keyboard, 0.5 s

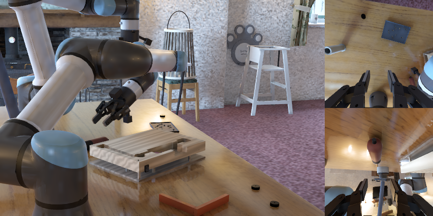R -205 424 1664, -57 50 -65, 75 -1 -66, 51. L -130 274 1968, -1 100 -1, 44 0 -90, 41. Camera 525, 0 22 98, 100 -2 0

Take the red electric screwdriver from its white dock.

R> a4 f16 w8 k1 j1
